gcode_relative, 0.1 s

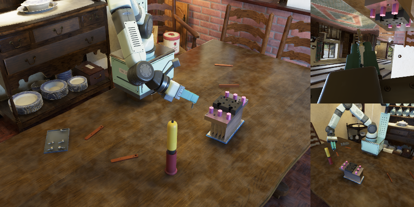R 469 -216 269, 51 68 -52, -86 44 -26, 10. Camera 1024 -1010 877, -57 61 -55, 73 68 0

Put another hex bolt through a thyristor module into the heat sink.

G91 G1 X7.9 Y20.6 Z-1.9 A3.2 B0.4 C1.3 S0.0
